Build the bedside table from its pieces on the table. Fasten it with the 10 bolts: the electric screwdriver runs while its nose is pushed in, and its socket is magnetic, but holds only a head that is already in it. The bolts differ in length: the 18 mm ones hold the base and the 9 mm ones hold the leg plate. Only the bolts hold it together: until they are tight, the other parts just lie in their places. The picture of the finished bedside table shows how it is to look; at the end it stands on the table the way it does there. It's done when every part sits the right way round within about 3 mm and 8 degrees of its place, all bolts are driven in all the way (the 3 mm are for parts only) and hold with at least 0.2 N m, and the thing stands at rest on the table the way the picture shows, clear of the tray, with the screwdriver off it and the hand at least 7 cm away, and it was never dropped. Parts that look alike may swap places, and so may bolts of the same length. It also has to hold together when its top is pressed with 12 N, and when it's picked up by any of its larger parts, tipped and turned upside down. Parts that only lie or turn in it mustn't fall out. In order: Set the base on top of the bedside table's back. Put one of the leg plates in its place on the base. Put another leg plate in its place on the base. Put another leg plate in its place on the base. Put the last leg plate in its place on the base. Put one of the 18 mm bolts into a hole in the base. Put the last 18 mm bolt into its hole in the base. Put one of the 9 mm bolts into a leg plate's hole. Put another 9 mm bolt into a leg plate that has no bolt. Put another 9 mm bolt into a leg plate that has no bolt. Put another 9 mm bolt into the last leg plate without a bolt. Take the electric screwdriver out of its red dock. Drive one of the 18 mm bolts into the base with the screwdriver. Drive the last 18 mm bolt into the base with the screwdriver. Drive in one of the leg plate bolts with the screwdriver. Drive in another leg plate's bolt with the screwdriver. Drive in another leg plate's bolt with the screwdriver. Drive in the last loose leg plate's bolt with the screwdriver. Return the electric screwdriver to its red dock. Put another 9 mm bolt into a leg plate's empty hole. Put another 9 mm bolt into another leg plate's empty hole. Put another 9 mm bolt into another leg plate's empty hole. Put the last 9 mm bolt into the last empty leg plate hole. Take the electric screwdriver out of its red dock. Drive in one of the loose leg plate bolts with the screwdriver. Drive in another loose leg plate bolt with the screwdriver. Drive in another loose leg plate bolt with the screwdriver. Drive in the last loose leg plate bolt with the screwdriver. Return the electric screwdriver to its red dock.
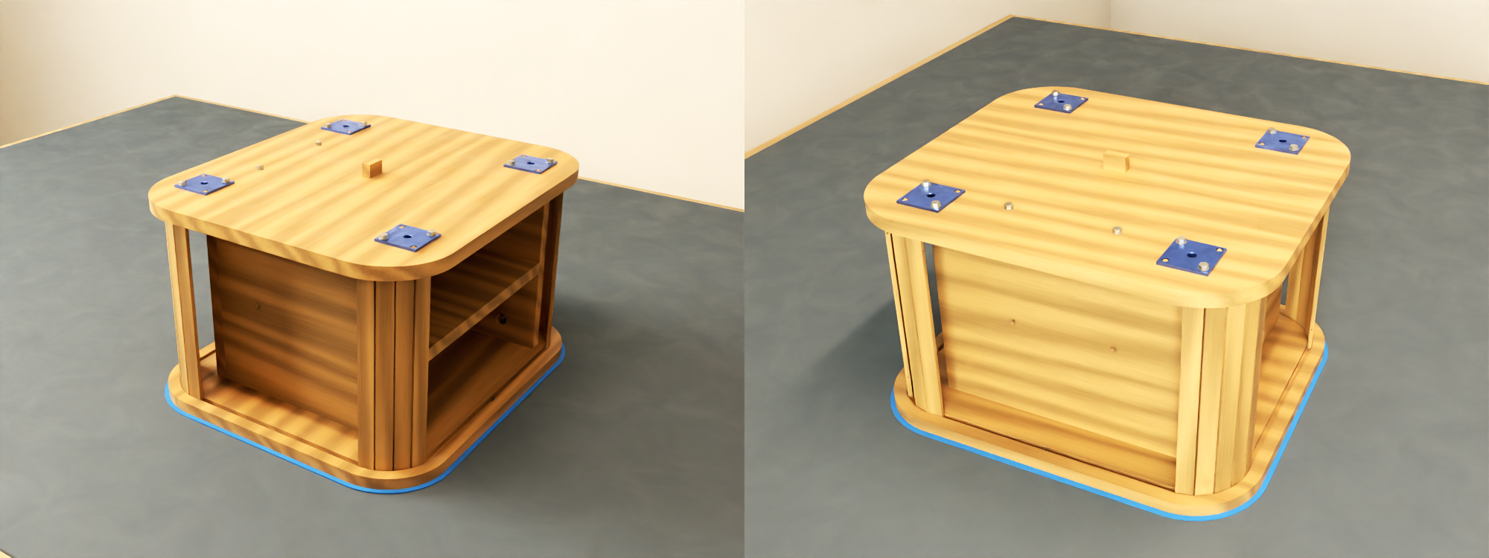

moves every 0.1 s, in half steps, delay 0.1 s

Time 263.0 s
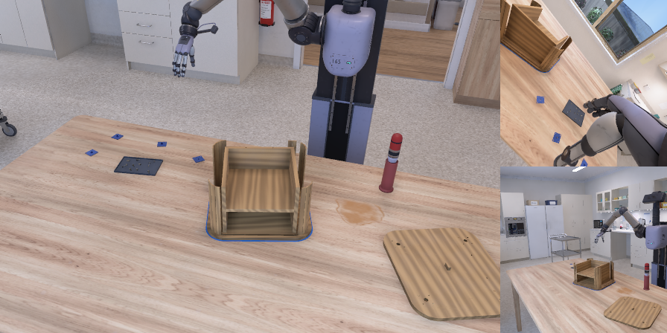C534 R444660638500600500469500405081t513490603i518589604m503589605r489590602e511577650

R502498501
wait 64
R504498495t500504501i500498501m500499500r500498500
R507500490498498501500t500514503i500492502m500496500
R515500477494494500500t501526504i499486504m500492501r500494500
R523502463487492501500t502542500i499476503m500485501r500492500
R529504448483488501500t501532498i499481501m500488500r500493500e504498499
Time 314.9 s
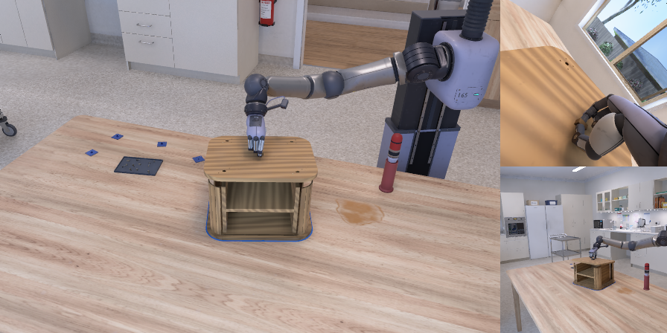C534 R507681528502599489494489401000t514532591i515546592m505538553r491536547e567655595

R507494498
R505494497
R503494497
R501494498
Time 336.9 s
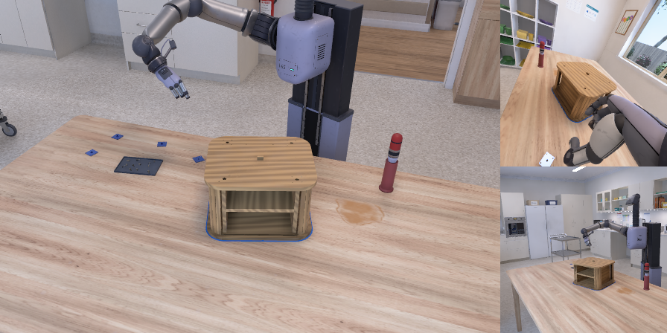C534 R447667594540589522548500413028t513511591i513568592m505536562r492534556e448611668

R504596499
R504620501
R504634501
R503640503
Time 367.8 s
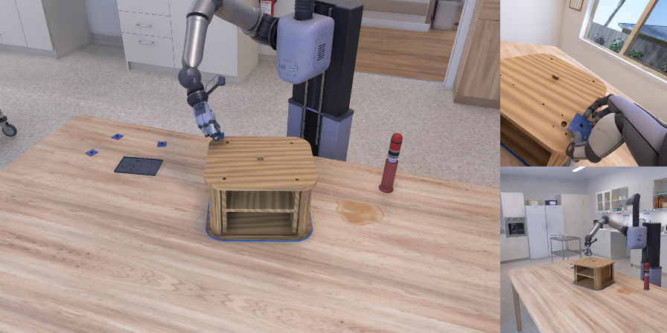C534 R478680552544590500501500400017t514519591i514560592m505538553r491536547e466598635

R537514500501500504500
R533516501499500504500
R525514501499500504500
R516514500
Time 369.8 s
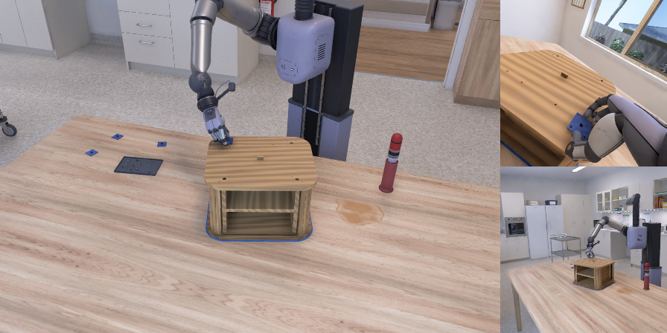C534 R484684552542591500501499400017t515519591i514560591m505538553r491536547e467599633

R503500503
hold
R501500504
R499500502t500505498
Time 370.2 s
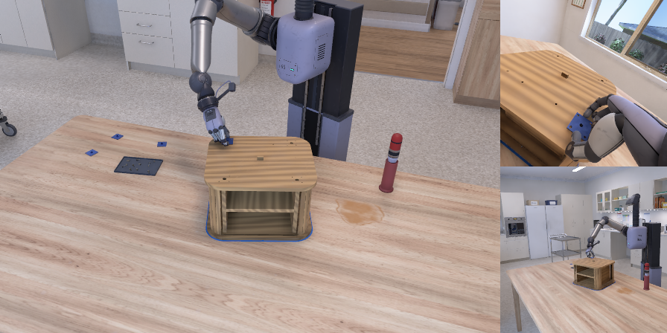C534 R484684552542591500501500400017t514519591i514561592m505538553r491536547e467599634

hold
R498500499
hold
R500500500
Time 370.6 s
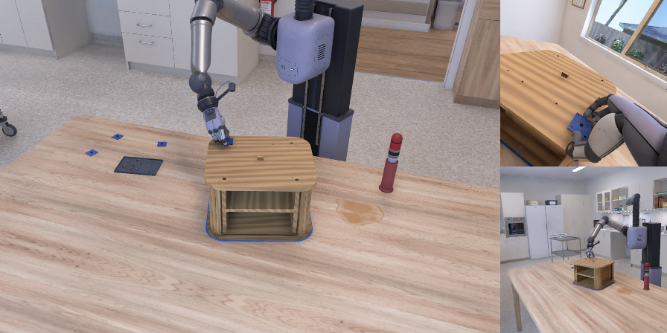C534 R484685552542591500501500400017t515519591i514561592m505538553r491536547e467600634

R502500501500498500500
R502502501500494500500
R502500501500496500500
R502500501500506500500
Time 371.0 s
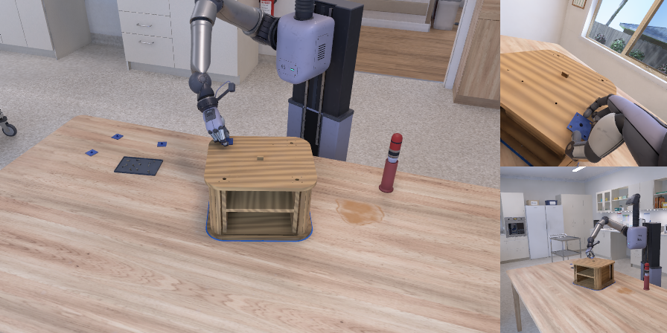C534 R484685552542591500502499400017t515519591i514561592m505538553r491536547e466600633

R502500501
R502500501500504500500
R502500501500498500500
hold
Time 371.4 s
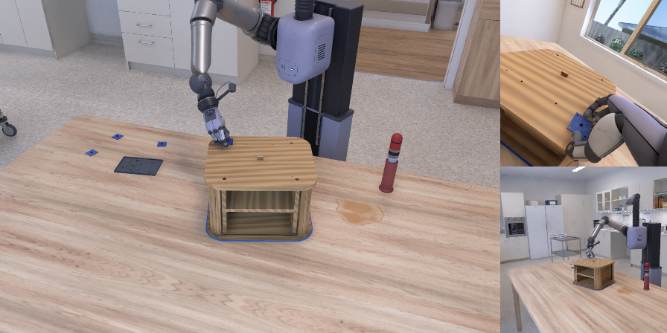C534 R484685552542591500500499400017t515519590i514561592m505538553r491536547e466600634

hold
hold
hold
Rt499505499
Re479516515
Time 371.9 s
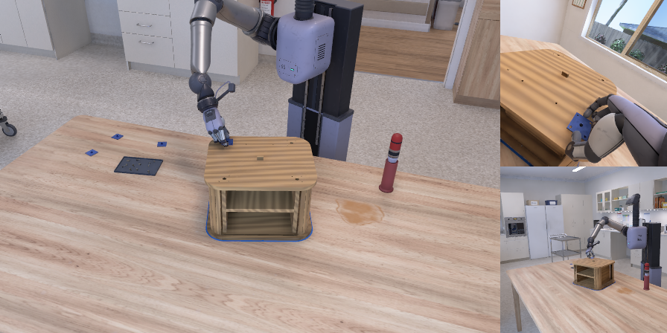C534 R484685552542591500501499400017t515519591i514561591m505538553r491536547e466600634

Rt499504499i500495498
Rt500502499i500498499
Rt501500500i500501500
Rt500498500i500502500
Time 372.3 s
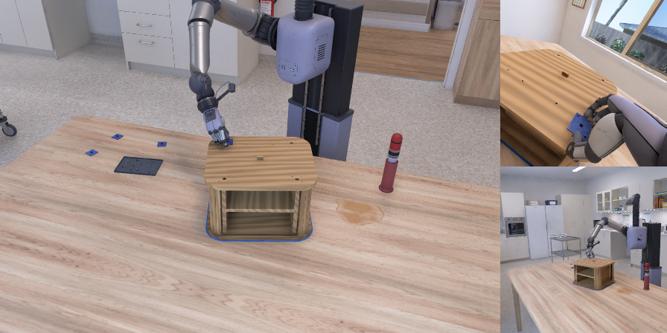C534 R484685552542591500501499400018t514519591i514561591m505538553r491536547e464602635

Rt500496500i500504500
Rt499494500i499505500m500500501r500500501
Rt498494500i499507500m500499505r500499504
Ri499506500m500498506
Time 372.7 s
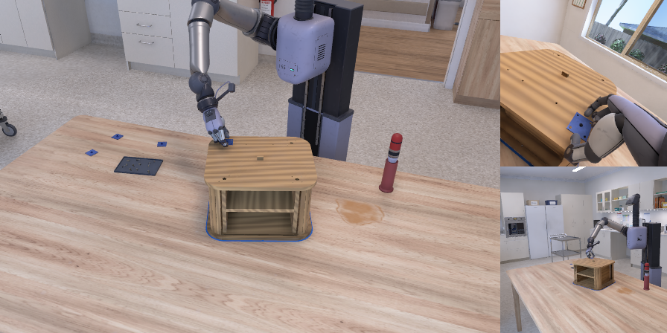C534 R484685552542591500501499400025t514514591i513565591m505537554r491536548e464602635

Ri499505500m500499506r500499504
Rt498498500m500500505r500499504
Rt499499500r500499504
Rt500499500r500499504
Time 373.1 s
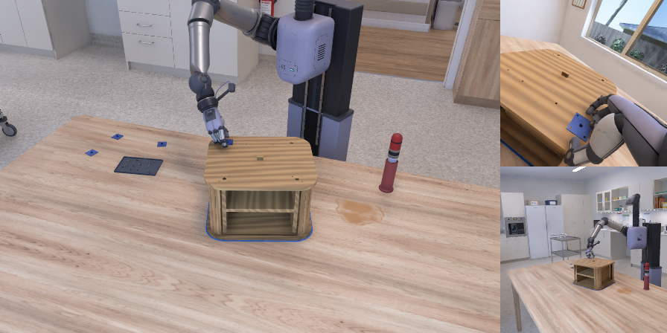C534 R484685552542591500501499400029t512511591i513570591m505536561r492534553e464602635

Rt501499500i500499501
R500492500m500500501
R498484499i500498501
R484474500501500498500i500498500
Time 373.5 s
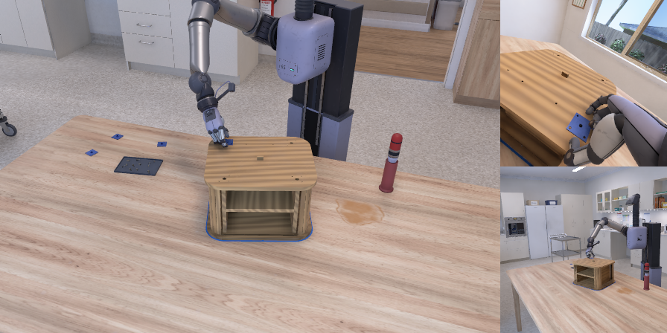C534 R483684552542591500501500400029t513511591i513569592m505536562r492534556e464601635

R467470499501500496500
R459470499502500494500
R461476497
R473484499
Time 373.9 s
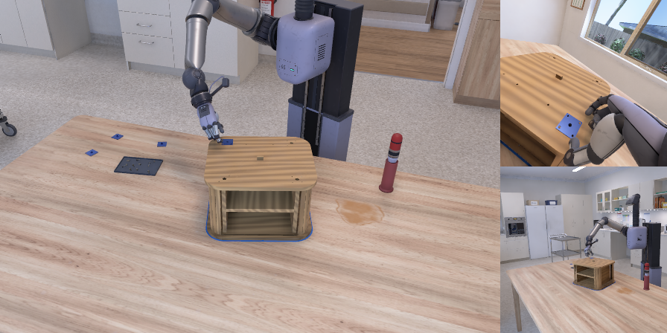C534 R478680552544590501501500400029t513511591i513568592m505536562r492534556e464601637

hold
hold
R500498500
hold
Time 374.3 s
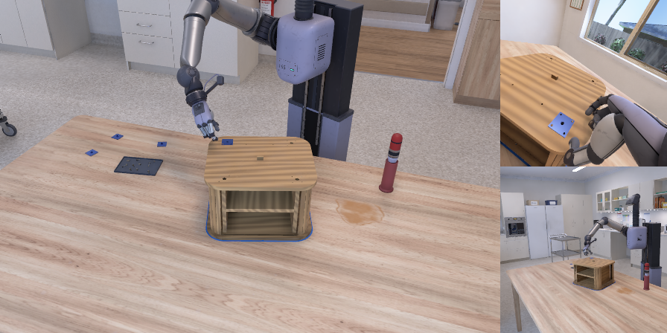C534 R476679552545589501501500400029t513511591i513568592m505536562r492534556e463601637

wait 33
R499498504500502500500
R492500512500508500500
R482500528500516500500
R465498552500528500500
R450496575500538500500
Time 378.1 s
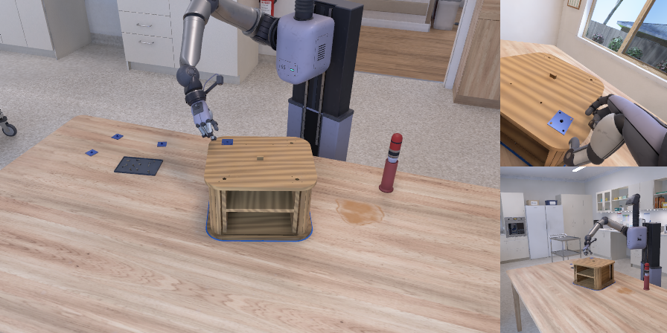C534 R473679555545589498494500400029t513511591i513568592m505536562r492534556e462599641

R436496594500548500500
R429498607500556500500
R425500612500558500500
R424498616500560500500
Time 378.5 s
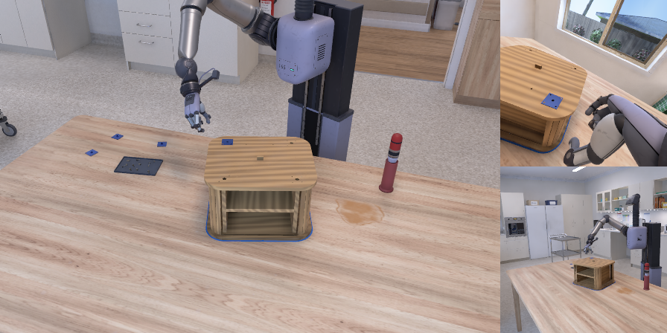C534 R463679568543589487470500405029t513511591i513568592m505536562r492534556e458594657

R426498616500560500500
R426498616500560500500
R424500614502560501500
R425502612502560501500
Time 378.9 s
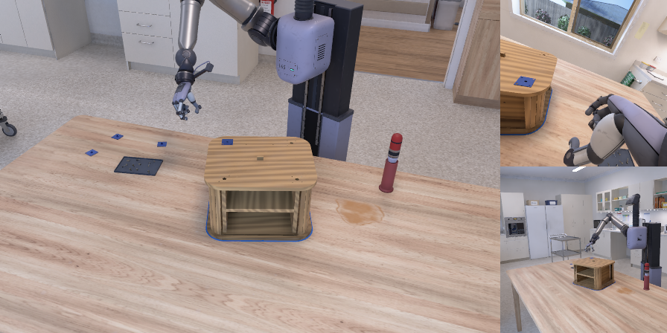C534 R449679588535589472438500422029t513511591i513568592m505536562r492534556e458591674

R426510610502560501500
R429526605500558500500
R435554592500550500500
R442580581502544501500
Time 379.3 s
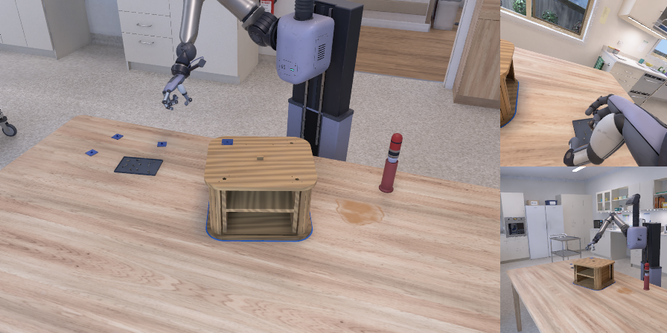C534 R437682604525589462416500445029t513511591i513568592m505536562r492534556e459593687

R447600572502540501500e461592558
R451608569502538501500
R456610569502538501500
R458608569500536500500
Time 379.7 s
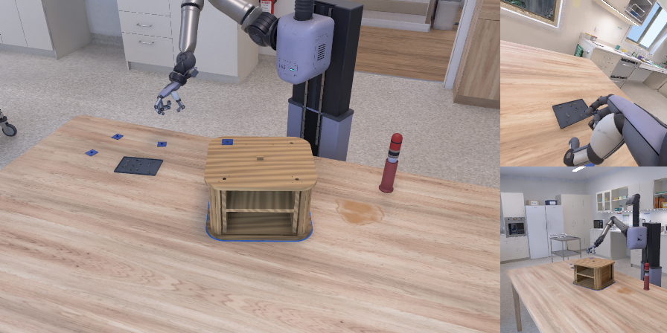C534 R429696614518589458408500461029t513511591i513568592m505536562r492534556e453608695

R458608567500536500500
R457608565500536500500
R459602565502534501500
R462588560502530501500
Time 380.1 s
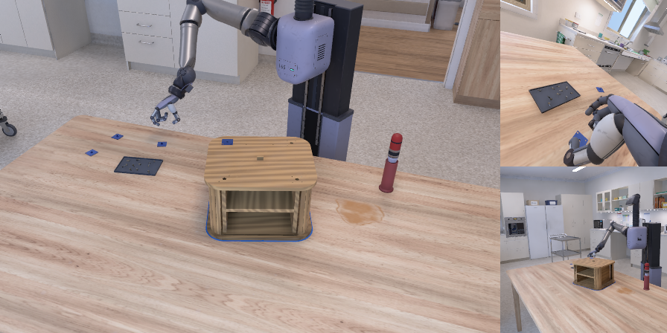C534 R422713624510589456402501480029t513511591i513568592m505536562r492534556e451623701

R472566546499524502500
R481544530499516502500
R491524516
hold
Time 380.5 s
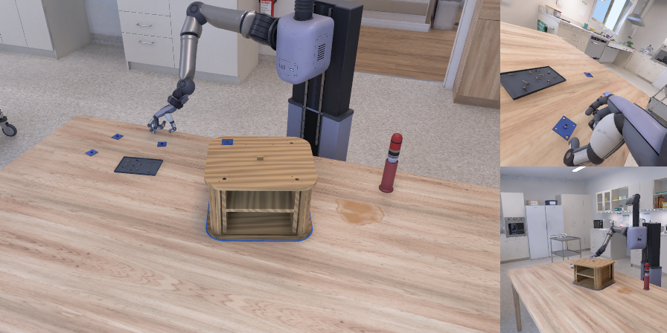C534 R417724631504589455400500492029t513511591i513568592m505536562r492534556e450630702

hold
hold
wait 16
R501500498t500501500i500499500
R500506492496500499500
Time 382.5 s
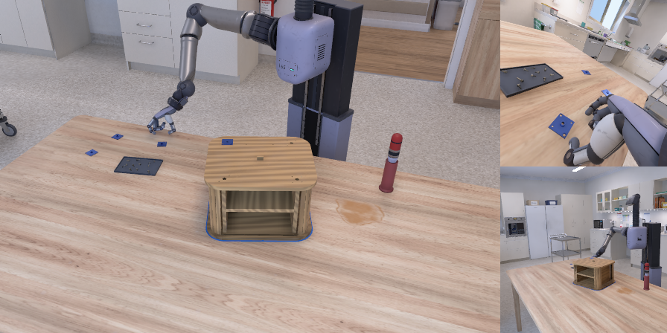C534 R417725632503589455400500493029t513511591i513568592m505536562r492534556e450630702

R500512485492500500500
R500522477488500499500
R501526473484500500500
R503524476
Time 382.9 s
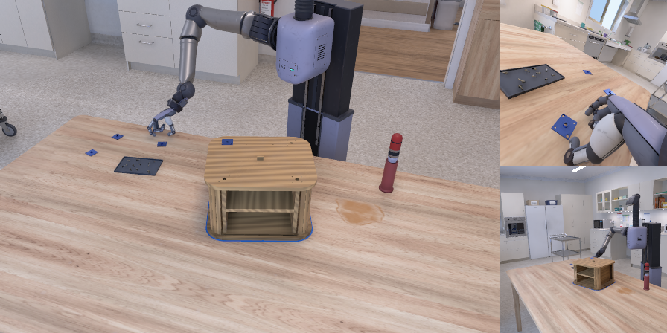C534 R416727629504587451400500493027t513512591i513567592m505536562r492534556e449633699

R503518482490500499500
R503514490
R501512496
R502512499
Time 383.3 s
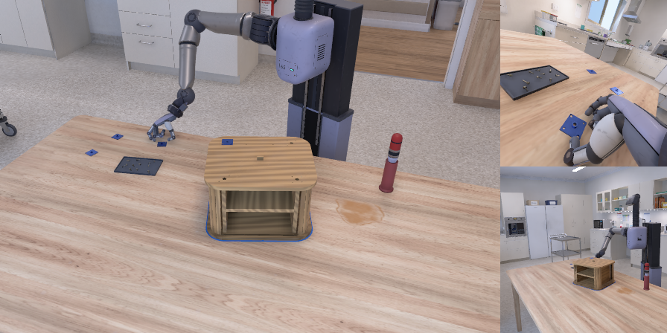C534 R417730626504584446400500493027t513512591i513567592m505536562r492534556e448635697

R501510498
hold
hold
hold
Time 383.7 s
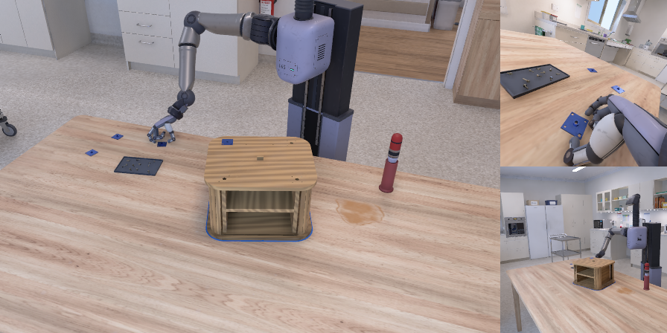C534 R417731626504584446400500493027t513512591i513567591m505536562r492534556e448636696

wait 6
R502504501t500503500
Ri500497500m500500499r500500499
Rt500506499i501494499m500500497r500500497
hold
Rt500505499i501495499m500500497
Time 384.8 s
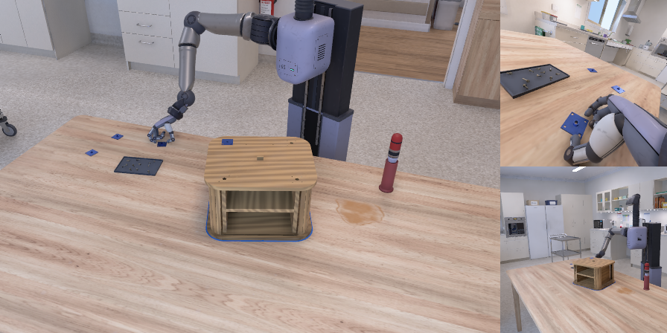C534 R417732626504584446400500493020t514516590i514561590m505536560r492534553e448636696

Ri500497500m500500497r500500498
Rt499504500r500500498
Rt499504500i500497500m500500497r500500498
Rt500505500i501496500r500500498
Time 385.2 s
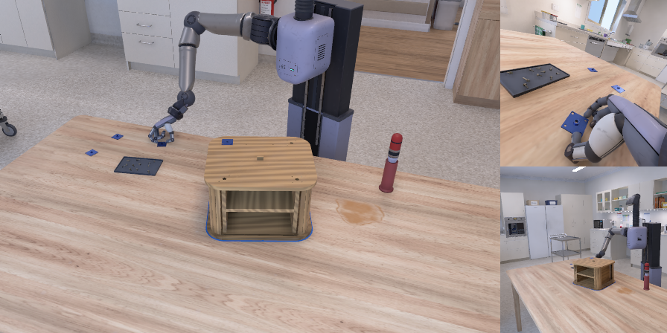C534 R417732626504584446400500493018t514518590i514560591m505536557r492534551e448636696

Rt500505499m500500497r500500498
R501502498t500506499i501495499r500500498
Rm500500498r500501498
Rm500501498
R501502498
Rr500501499
hold
R501500498r500501499
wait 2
R501498498
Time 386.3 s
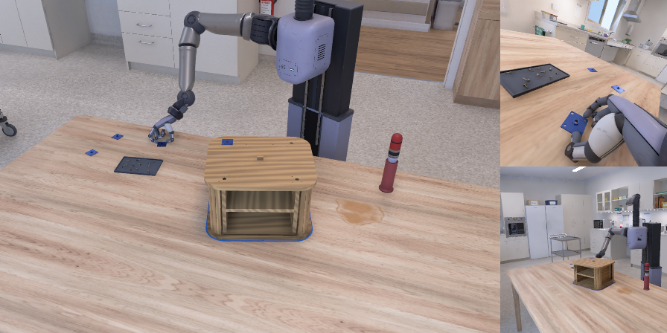C534 R417732626504584446400501493018t515518591i514560591m505537553r492536547e448636696

R502498499502500501500
R502498499504500501500
R502498499506500502500
R502496499506500502500
R502496499506500500500
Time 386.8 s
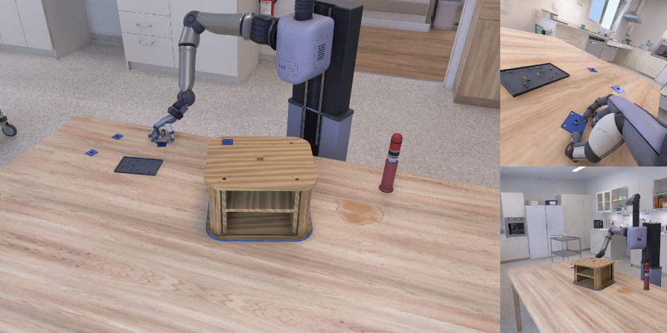C534 R417731626504586448400500493018t514518591i514560591m505537553r492536547e448635695

R502496499508500500500
R501496498510500501500
R501494496512500501500
R501496496514500502500
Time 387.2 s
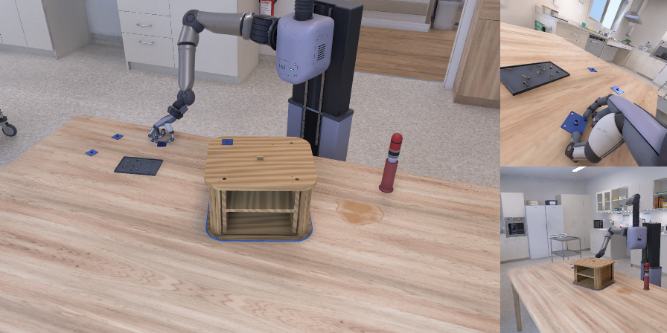C534 R417731627504588452400500493018t514518591i514560591m505537553r492536547e447634693

R501494496520500502500
R502492494531500502500e488464447
R502488492541500501500
R502486492547500503500
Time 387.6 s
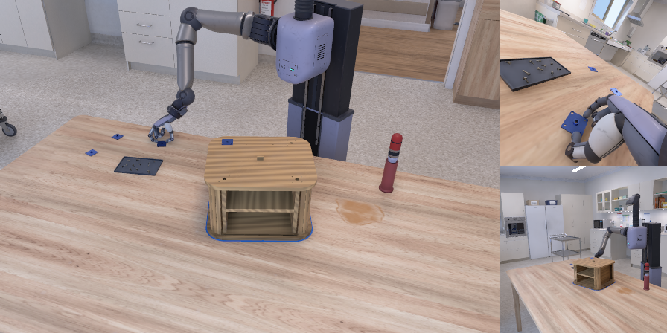C534 R417730626503594465400500493018t514518591i514560591m505537553r492536547e445629686

R502486492551500502500
R500484492553500504500
R501486490555500503500
R501486490555500503500
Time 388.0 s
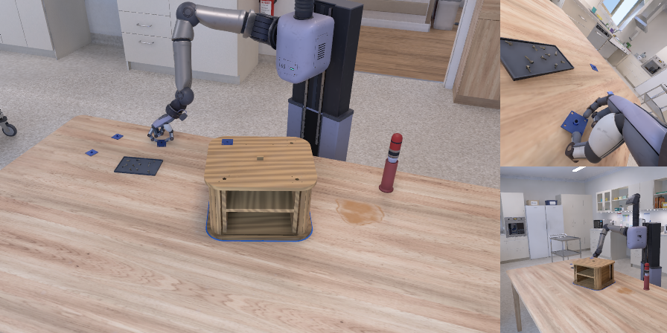C534 R417729626501600492400501493018t514518591i514560591m505537553r492536547e445620668

R501488488553500502500
R501488488553500504500
R502490486553500504500
R504492485553500502500
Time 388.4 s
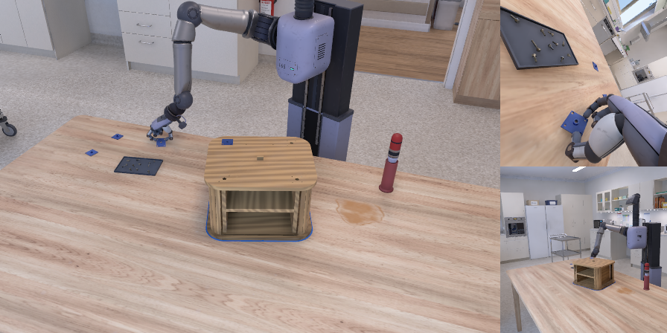C534 R416727625498597524400500493018t514518591i514560591m505537553r492536547e450616650

R505492483553500502500
R505494483553500502500
R505494483553500502500
R505496483553500502500
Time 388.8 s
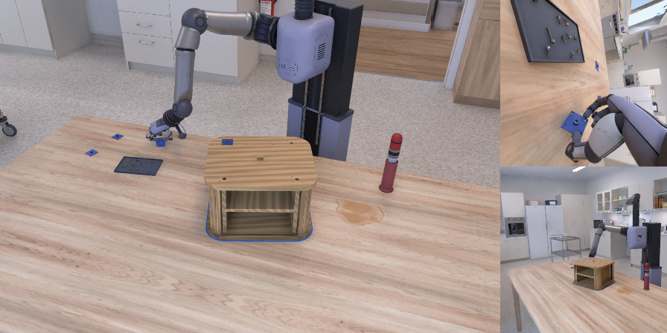C534 R416726624497588548400500493018t514518591i514560591m505537553r492536547e455620637

R505498483553502502500
R505498483553502502500
R505500483553500502500i500494498
R504502485553500502500
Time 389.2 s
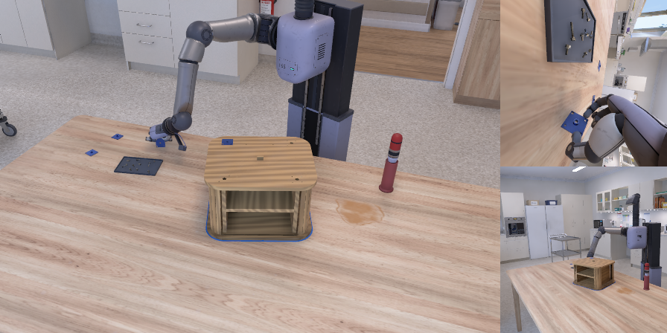C534 R416725622496567574400501494018t514518591i514560591m505537553r492536547e459629628

R504502485551500504500
R504502485549500503500i501495499
R505504483t500502499i500498499
R505504481515500500500t500499500i500501500
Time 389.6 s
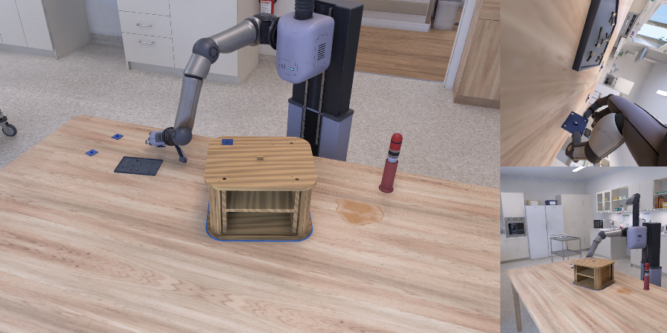C534 R417725620495549587400501494018t514519591i514560591m505537553r492536547e465641623

R505506481492500500500t500498500i500502500
R505508483475500499500
R504508485461500499500
R504508487453500497500
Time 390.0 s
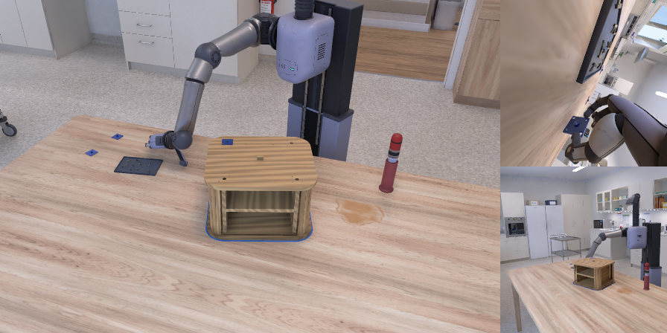C534 R417727617495556582400501494020t514517591i514562591m505537553r492536547e464640623

R503506488449500498500
R502504492447500498500
R504504495449500498500
R504504495451500497500
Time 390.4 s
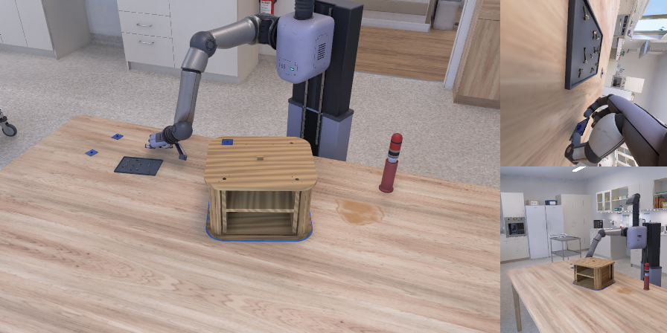C534 R417729615496577564400500494020t514517591i514562591m505537553r492536547e460631627

R505504497461500497500
R505502497472500496500
R504500499482500497500
hold
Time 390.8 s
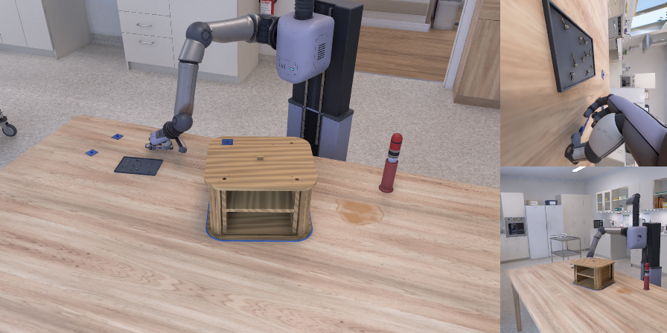C534 R418730614498588548400501493020t514517591i514562591m505537553r492536547e458626631

hold
hold
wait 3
Rt499496500i499504500
Rt499494500i499506500m500499504r500499504
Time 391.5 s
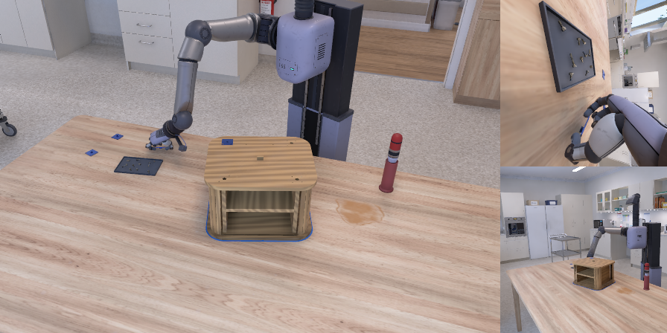C534 R418730614498588547400501493020t514517591i514562591m505537553r492536547e457626632

Rt499495500m500499506r500498505
Rm500498506r500498506
Rm500500505r500499505
R500490500498500501500m500501504
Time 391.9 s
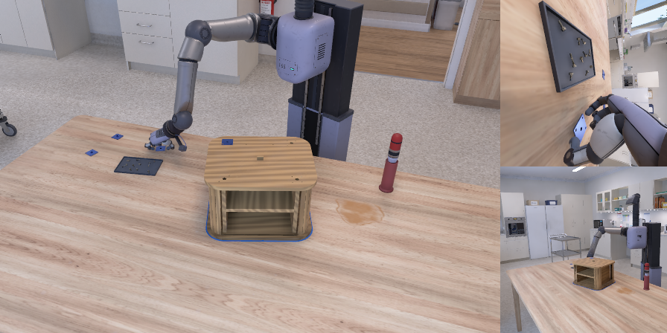C534 R418730614498588547400501493028t513511591i513568591m505536559r492534553e457626632

R499482502494500500500m500501503r500500502
R497478510477500500500
R499482518457500498500
R499484527437500497500e466448584
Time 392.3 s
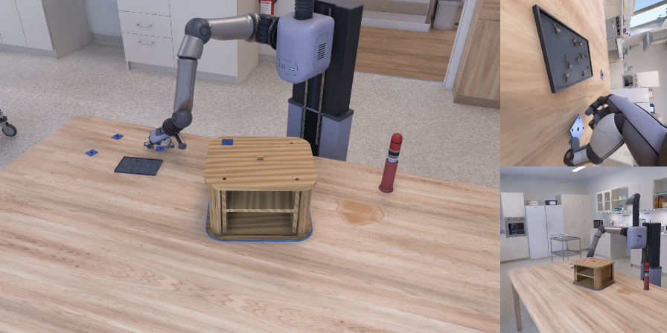C534 R417728614498591542400501493028t513511591i513568591m505537562r492534555e456621635

R501488534424500495500
R504490538417500493500
R508492540413500492500e446510695
R509494536413500492500
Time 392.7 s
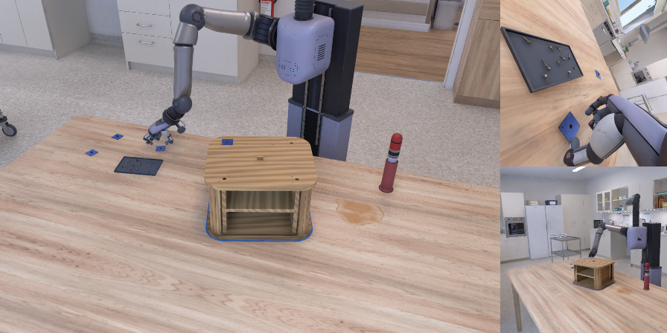C534 R416727618500600504400500493028t513511591i513568591m505537562r492534555e448616656

R508494529419500494500
R504494524435500496500
R501494519454500500500
R501496513473500501500
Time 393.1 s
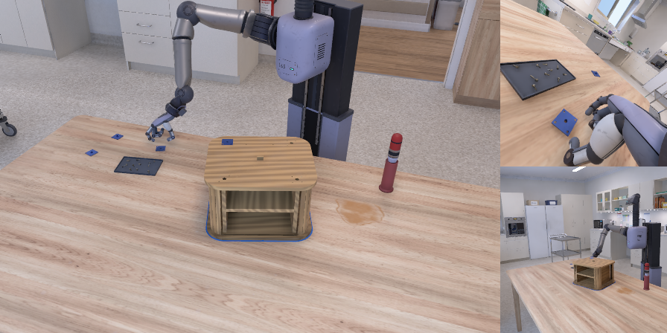C534 R417726622504593463400501493028t513511591i513568591m505537562r492534555e445625684

hold
R499498502
hold
hold
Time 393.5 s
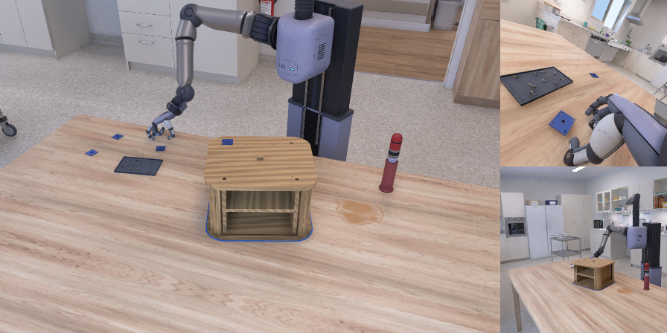C534 R417725622504589455400500493028t513511591i513568591m505537562r492534555e446627689

hold
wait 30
R501500496
R501504490
R502508480t500502500i500499500
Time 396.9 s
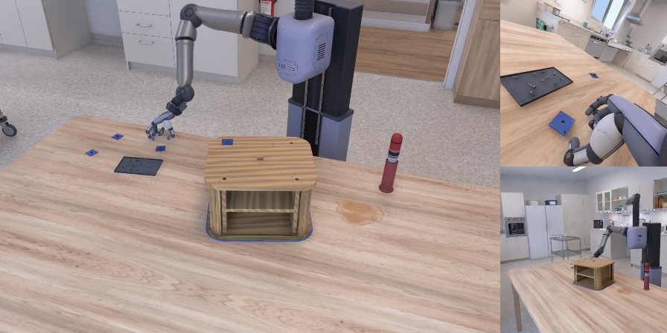C534 R417726622504589455400500493028t513511591i513568591m505537562r492534555e446627688

R503516468t500501500
R503522459
R503522461
R504518470
